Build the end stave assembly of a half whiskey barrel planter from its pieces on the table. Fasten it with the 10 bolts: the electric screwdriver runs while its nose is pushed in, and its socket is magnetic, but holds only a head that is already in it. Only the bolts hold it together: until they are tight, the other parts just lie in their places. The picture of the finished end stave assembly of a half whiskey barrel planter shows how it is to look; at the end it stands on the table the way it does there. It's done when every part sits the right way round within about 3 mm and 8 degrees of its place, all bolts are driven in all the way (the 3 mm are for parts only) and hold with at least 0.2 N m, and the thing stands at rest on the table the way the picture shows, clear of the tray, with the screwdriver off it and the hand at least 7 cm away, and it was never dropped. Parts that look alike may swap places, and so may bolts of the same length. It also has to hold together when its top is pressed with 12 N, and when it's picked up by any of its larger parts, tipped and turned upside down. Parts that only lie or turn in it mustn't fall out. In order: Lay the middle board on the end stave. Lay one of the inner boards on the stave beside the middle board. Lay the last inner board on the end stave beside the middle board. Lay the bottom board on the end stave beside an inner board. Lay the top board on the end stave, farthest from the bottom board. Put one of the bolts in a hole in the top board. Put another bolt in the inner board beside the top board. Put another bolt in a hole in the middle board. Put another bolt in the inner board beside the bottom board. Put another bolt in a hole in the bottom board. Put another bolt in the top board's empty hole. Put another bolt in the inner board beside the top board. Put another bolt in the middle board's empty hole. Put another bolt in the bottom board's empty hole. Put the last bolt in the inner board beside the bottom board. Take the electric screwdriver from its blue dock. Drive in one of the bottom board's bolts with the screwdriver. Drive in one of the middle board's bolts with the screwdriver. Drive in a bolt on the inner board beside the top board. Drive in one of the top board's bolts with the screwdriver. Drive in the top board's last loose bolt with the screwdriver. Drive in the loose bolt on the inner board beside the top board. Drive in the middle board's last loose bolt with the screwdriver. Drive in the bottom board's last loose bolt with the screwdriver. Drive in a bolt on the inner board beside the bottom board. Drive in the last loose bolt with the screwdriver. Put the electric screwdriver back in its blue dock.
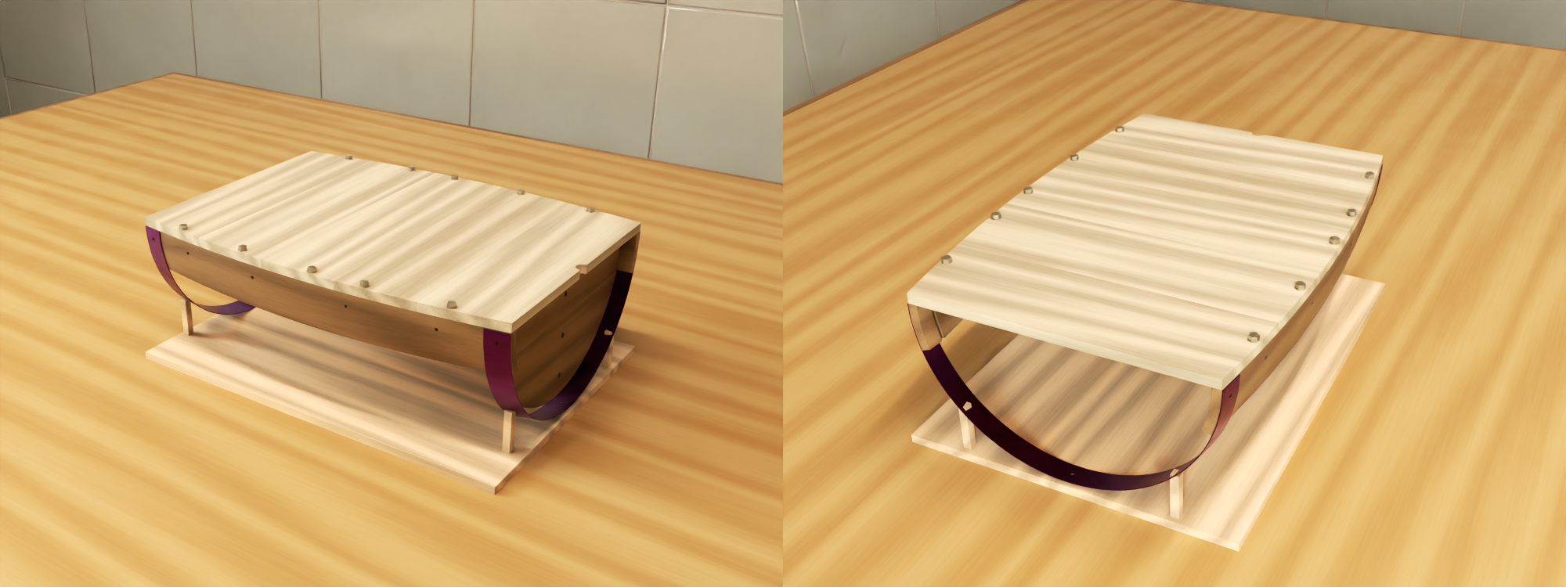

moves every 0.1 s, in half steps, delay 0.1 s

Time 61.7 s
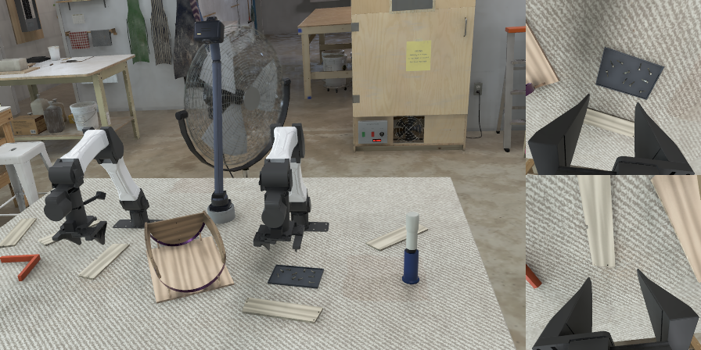C522 R348687597501600502598500482075 L494689570500600501598500482075

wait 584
R488500504500502500500
R472500511498504501500
R449504523501508502500
R426506536501514502500
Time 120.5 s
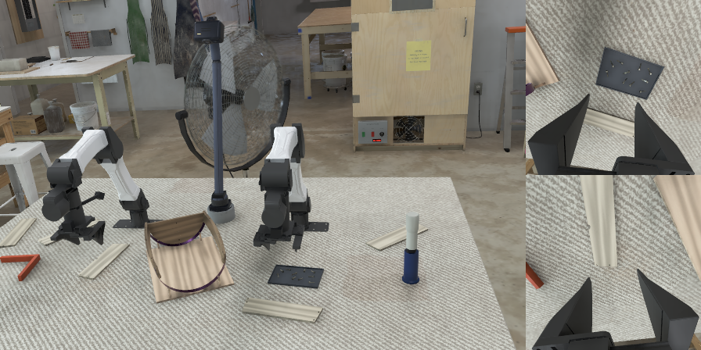C522 R344688598500600502598500480075 L494689569500600501598500482075

R405510551501518502500
R394512564501520502500
R391512580503522501500
R395514591503522501497
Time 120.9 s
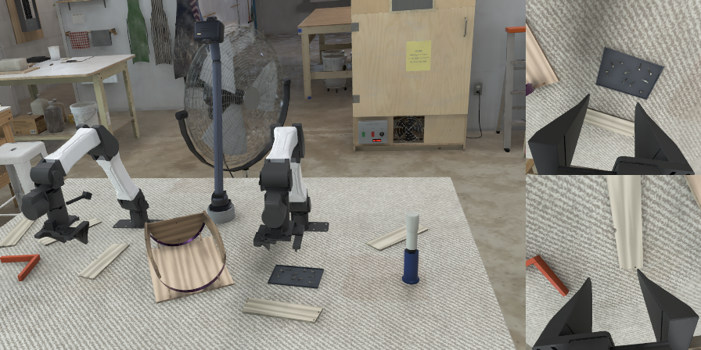C522 R327690608500600504595501468075 L494689570500600501598500482075

R404516600503522501500
R409516606503524501500
R417516611502524499500
R425516618504524498500
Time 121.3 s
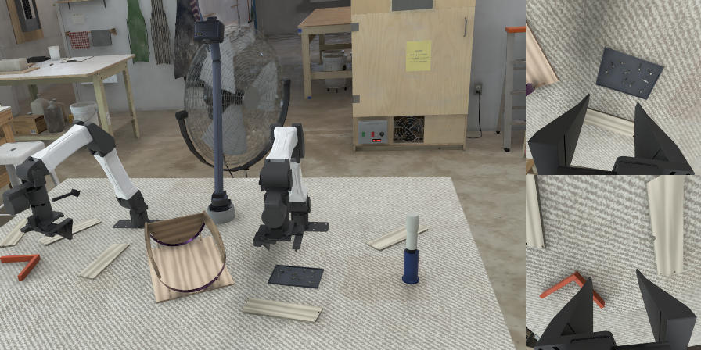C522 R311693626500600505589502455072 L494689570500600501598500482075

R435516624504524498500
R447516629504524498500
R459516634504526498500
R470518637504526498497
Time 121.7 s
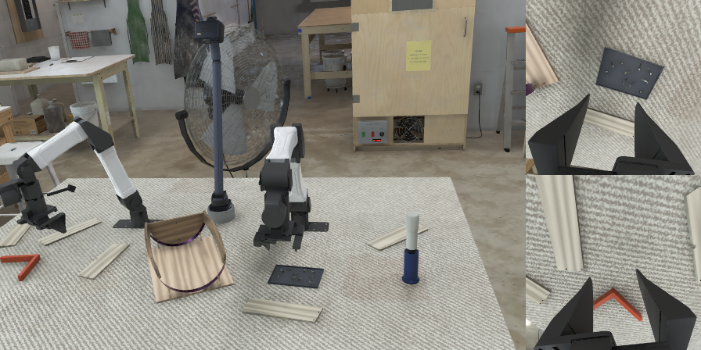C522 R301696647502600507582502442072 L494689570500600501598500482075

R482518630503524496507
R493518622501522497500
R501518602501520497500
R504520580502516499500
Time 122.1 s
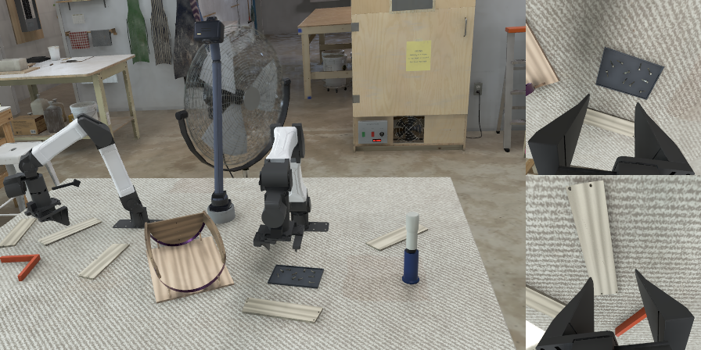C522 R298699668505600508573501432069 L494689570500600501598500482075

R505528552501510497500
R506538528
R505540513501502497500
R505540504
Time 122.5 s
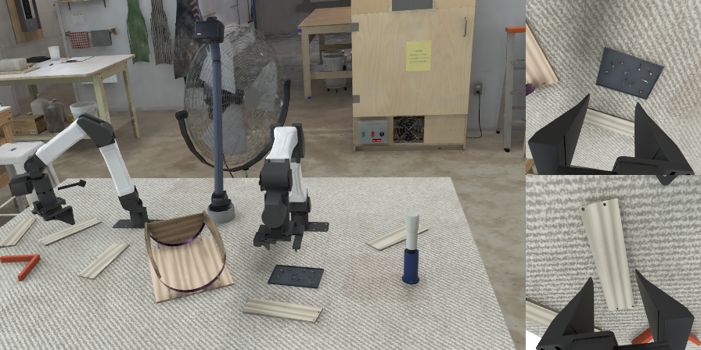C522 R299704674506600508570501428069 L494689569500600501598500482075

R504530503
hold
R501508502
hold
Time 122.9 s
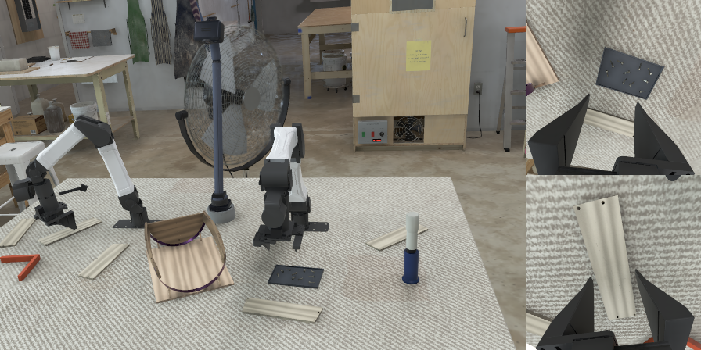C522 R299708674507599508570501428069 L494689570500600501598500482075

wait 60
R500506500502500499500
R499512498503500501500
R497518499504500503500
R498522501
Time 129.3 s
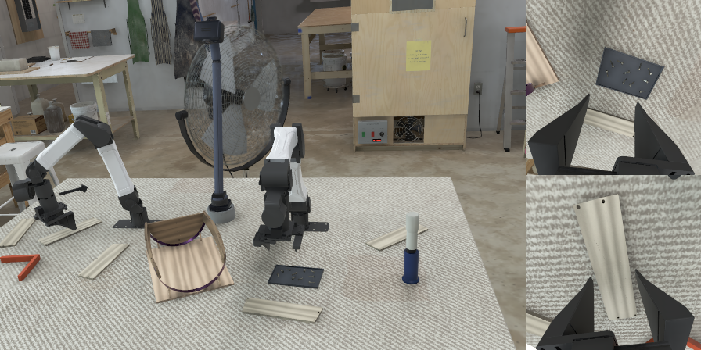C522 R299709674506599509570502428069 L494689570500600501598500482075

R499520503
R501518502502500499500
R500514500
R501510502
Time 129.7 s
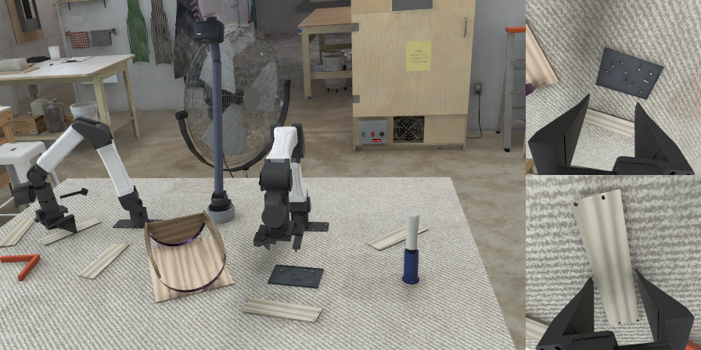C522 R299712674506599509570503428069 L494689570500600501598500482075

hold
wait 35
R502502499
R502500499500500500495
hold
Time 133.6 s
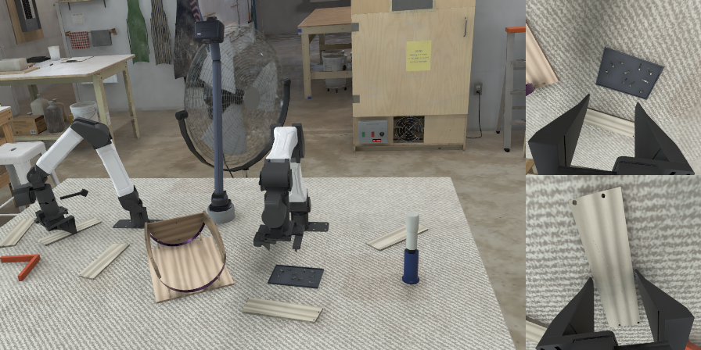C522 R299712674506599509570503428069 L494689569500600501598500482075

R501500497500500500495
R501500497500500500495
R500500500500500500495
hold
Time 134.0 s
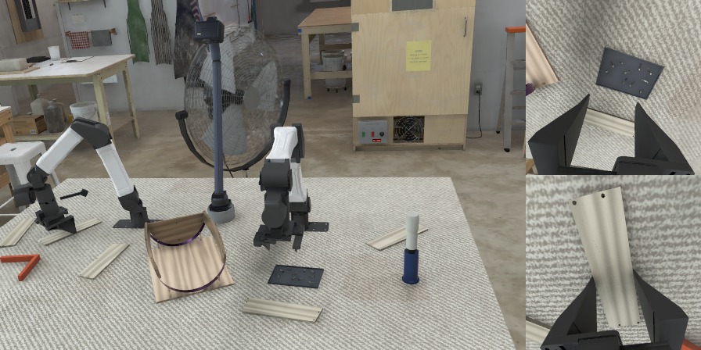C522 R299712674506599509570503428061 L494689570500600501598500482075

R501500497500500500495
hold
R500500500500500500504
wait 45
R502498499
R501486497
R499468498499500503500
R492450481495502507500
R486438457488506516500
R477426428481512524500
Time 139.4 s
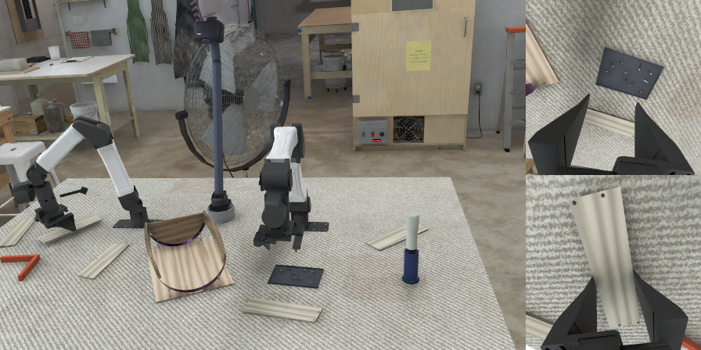C522 R298707673504600508569503428061 L494689569500600501598500482075

R476418409474514528500
R477412394467516531500
R481412390463514532500
R494428383460514526500
